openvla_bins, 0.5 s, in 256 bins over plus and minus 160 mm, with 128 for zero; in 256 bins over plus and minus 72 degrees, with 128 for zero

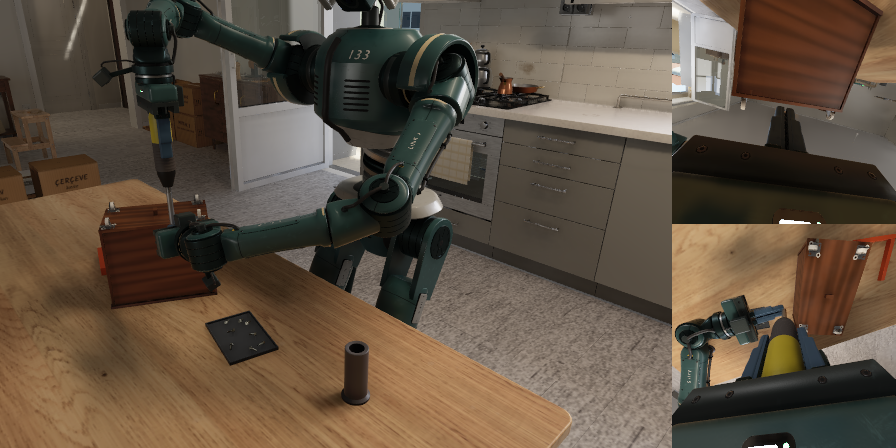R -326 -142 940, -1 92 38, -54 -33 77, 37. L -319 12 994, -52 -14 84, -85 20 -49, 2. Base. Camera 577, 1 -93 -38

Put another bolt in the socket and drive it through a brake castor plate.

128 126 128 128 129 128 2 129 129 127 128 128 128 28 128 128 128
